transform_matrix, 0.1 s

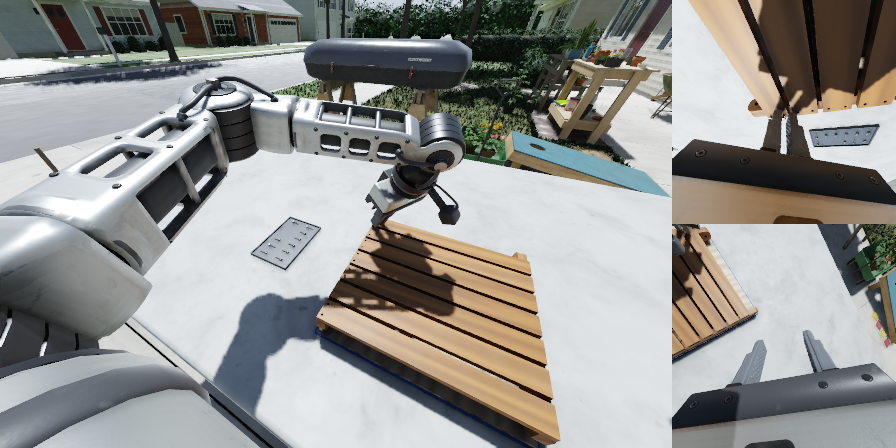R 490 -246 301, 56 26 -79, 82 -31 48, 52. L 496 136 73, 20 36 -91, -87 49 0, 8. Base. Head 28 40. Camera 115 40 381, 68 36 -64, 47 -88 0
right matrix: 0.118 0.823 0.556 0.490 0.916 -0.306 0.259 -0.246 0.383 0.479 -0.790 0.301; gripper: 0.052
left matrix: -0.443 -0.873 0.203 0.496 -0.798 0.488 0.355 0.136 -0.409 -0.005 -0.912 0.073; gripper: 0.008
base: 0.000 0.000 0.000
head: 0.489 0.700

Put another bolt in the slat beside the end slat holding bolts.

left matrix: -0.437 -0.877 0.197 0.493 -0.814 0.480 0.328 0.141 -0.383 -0.017 -0.924 0.087; gripper: 0.009
head: 0.487 0.700
